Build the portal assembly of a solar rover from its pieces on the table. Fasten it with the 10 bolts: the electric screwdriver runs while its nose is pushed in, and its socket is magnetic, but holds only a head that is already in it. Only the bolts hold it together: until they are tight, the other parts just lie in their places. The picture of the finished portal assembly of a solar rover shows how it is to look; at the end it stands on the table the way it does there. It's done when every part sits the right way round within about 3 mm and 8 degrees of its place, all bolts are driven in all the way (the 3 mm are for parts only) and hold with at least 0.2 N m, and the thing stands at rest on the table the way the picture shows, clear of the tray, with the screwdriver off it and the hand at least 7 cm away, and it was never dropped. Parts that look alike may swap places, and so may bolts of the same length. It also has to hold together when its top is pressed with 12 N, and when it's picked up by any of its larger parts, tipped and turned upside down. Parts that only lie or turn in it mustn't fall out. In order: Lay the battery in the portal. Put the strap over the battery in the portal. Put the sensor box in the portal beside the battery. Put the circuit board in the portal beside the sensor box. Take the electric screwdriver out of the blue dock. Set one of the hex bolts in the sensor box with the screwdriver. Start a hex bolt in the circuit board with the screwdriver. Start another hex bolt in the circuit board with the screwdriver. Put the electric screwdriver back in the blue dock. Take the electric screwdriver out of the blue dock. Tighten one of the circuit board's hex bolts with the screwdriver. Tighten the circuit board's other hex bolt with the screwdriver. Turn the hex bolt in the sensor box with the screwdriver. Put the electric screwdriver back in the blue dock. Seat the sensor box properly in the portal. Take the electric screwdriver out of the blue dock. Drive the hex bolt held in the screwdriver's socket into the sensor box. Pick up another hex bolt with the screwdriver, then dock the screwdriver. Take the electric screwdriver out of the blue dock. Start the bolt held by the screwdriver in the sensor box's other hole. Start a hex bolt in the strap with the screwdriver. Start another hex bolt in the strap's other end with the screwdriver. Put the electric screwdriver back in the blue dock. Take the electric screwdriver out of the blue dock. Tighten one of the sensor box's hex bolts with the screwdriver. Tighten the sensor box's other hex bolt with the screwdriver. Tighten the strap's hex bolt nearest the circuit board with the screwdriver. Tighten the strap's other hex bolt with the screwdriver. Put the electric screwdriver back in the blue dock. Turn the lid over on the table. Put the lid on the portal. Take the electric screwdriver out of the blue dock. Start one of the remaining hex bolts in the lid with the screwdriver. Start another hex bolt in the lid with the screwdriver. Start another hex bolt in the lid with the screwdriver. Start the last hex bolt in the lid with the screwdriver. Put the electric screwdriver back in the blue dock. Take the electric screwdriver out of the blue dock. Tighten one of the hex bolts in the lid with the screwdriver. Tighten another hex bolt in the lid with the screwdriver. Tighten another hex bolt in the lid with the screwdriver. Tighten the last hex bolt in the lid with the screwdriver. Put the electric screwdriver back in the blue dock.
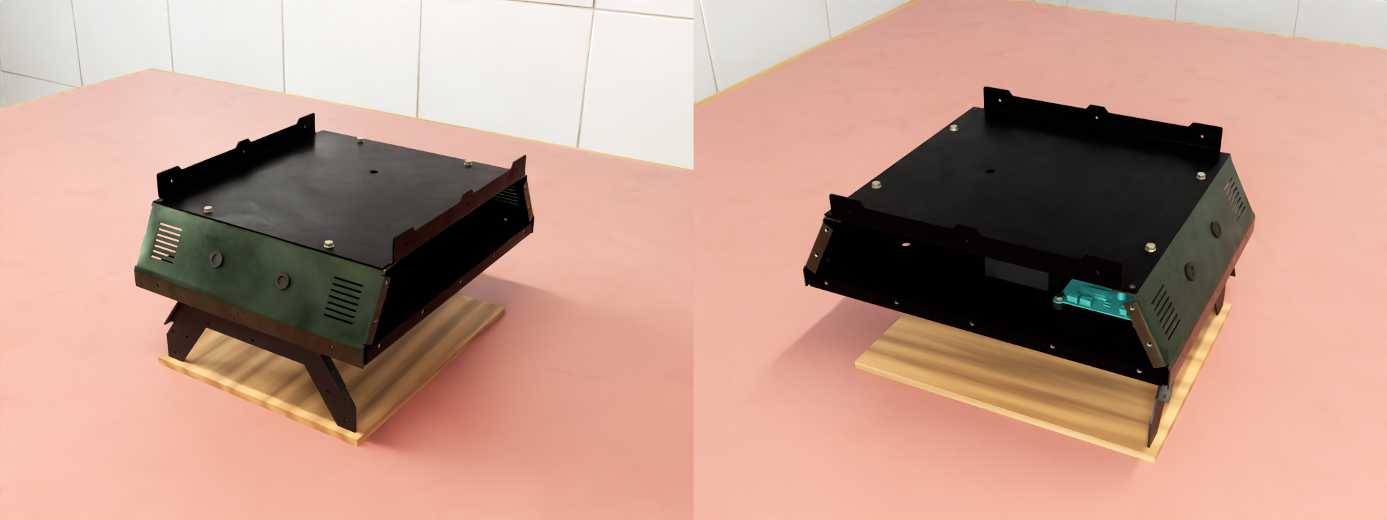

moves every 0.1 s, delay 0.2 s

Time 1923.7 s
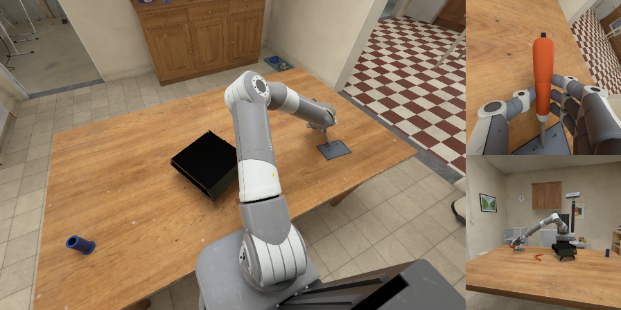C553 R619675440542566563586450495023t500476675i530521678m500521678r470523678e512580361

R503499492
R503499492
R503499492
R503499491
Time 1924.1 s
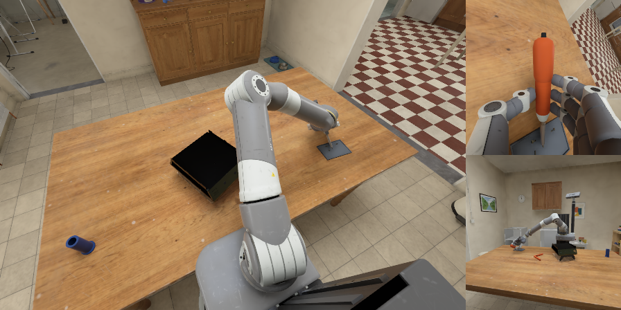C553 R621675436542566563586450495023t500475675i530521678m500521678r470523678e512580360

R503499492
R503499492
R503500491
R504500491
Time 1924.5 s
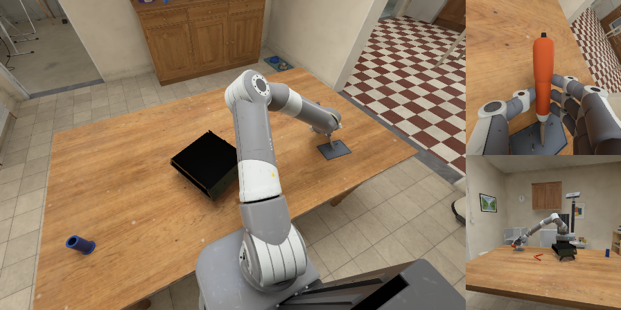C553 R622675433542566563586450495023t500475675i530521678m500521678r470523678e512580360

R504500491
R504499491
R504498491
R504498492501501500500
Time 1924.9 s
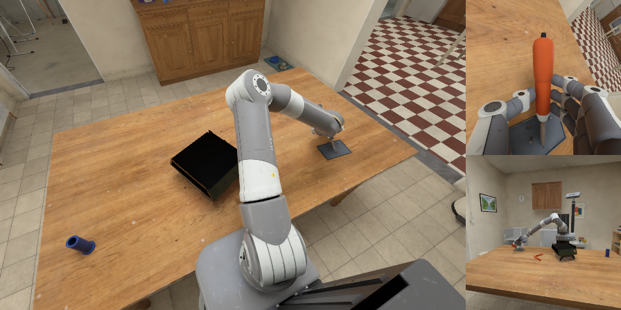C553 R624675429542566563586450495023t500475675i530521678m500521678r470523677e513579360

R504499493
R503500495
R503500496
R502500497500501500500
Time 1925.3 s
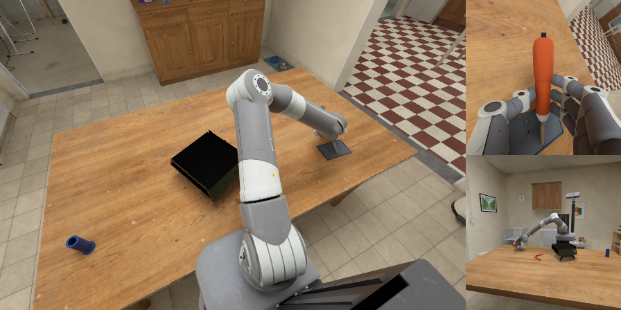C553 R625675425542565563586450495023t500475675i530521678m500521678r470523678e513579360

hold
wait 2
R500499499
R499497502
R499494506
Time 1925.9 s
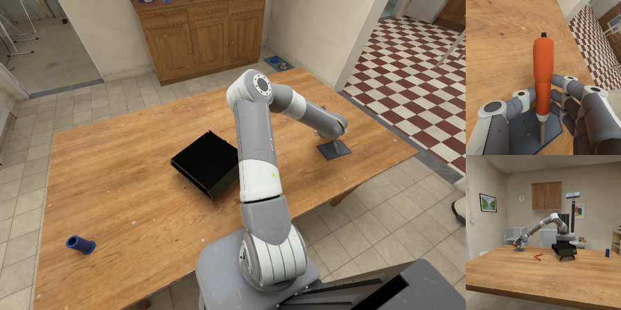C553 R626675425543565563586450494023t500475675i530521678m500521678r470522677e513579360

R501491509
R505493508
R509496506
R507498503
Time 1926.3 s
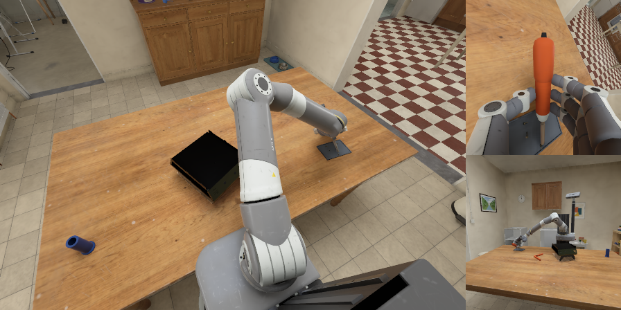C553 R626672428543565562586450494023t500475675i530521678m500521678r470522677e515578360

hold
hold
hold
R501499500
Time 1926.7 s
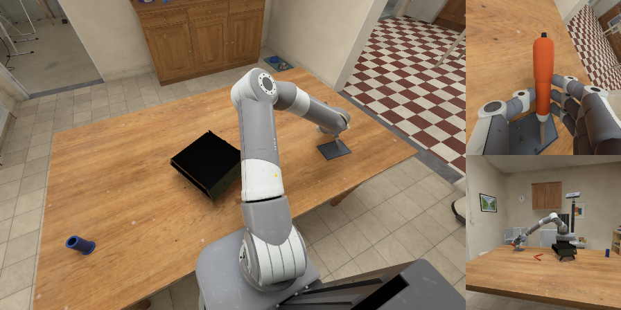C553 R628672429543566562586450494023t500475675i530521678m500521678r470522677e516578360

hold
hold
hold
hold
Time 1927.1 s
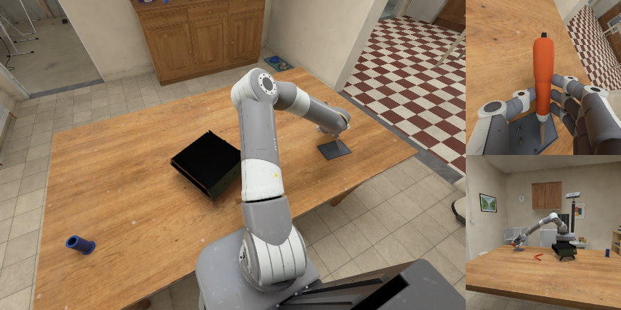C553 R629672429543565562586450494023t500475675i530521678m500521678r470522677e516578360

hold
hold
hold
hold
hold
hold
hold
hold
hold
hold
hold
hold
hold
hold
hold
hold
hold
Rr500489497
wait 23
Ri500488496
Rr500488496
hold
hold
hold
hold
R496500497
R491502494500501500500
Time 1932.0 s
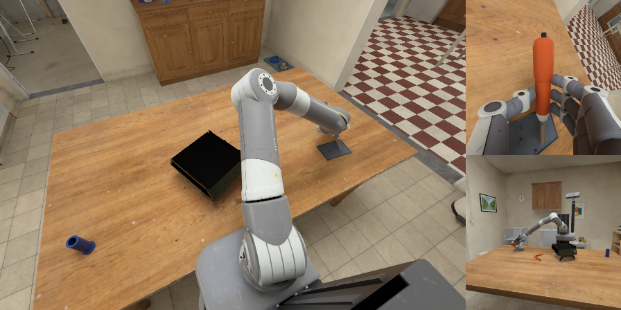C553 R629672429543565562586450494023t500476675i530521678m500521678r470523678e516578360

R491504494500502500500
R495506495
R500507495
R502504495
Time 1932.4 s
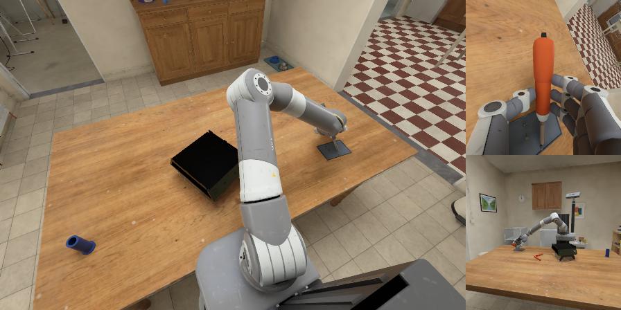C553 R626673427544565562586450492023t500476675i530521678m500521678r470523678e514578360

R502501495
R501501496
R501502496
hold
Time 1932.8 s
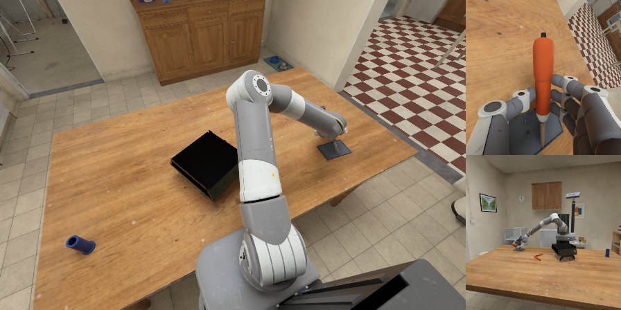C553 R626675426544565562586449493023t500476675i530521678m500521678r470523678e513580360

R501501497500501501500
hold
R501500499
R500497501
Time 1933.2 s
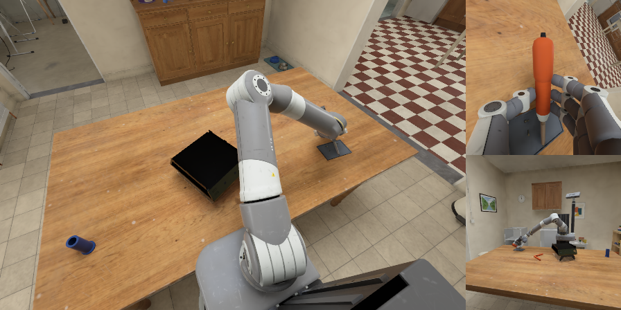C553 R626675425544566561586450492023t500476675i530521678m500521678r470523678e513580360

R500494504
R500492508
R503492509
R507495506
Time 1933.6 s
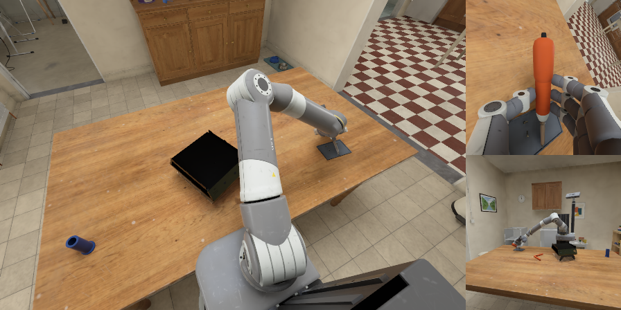C553 R626674427544566561586450492023t500476675i530521678m500521678r470523678e513579360

R507498503
hold
hold
hold
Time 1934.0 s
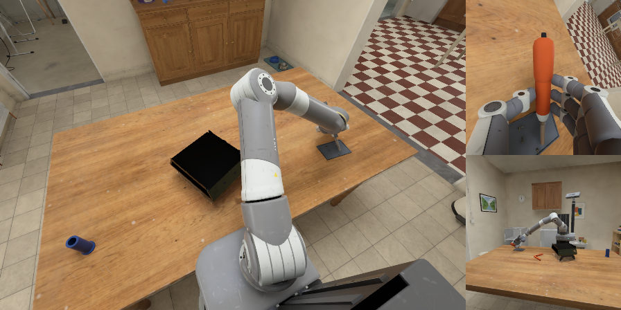C553 R629673429544566561586450492023t500476675i530521678m500521678r470523678e516578360

hold
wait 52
R497500498501500498500
R492501495502501497500
R490502493502502496500
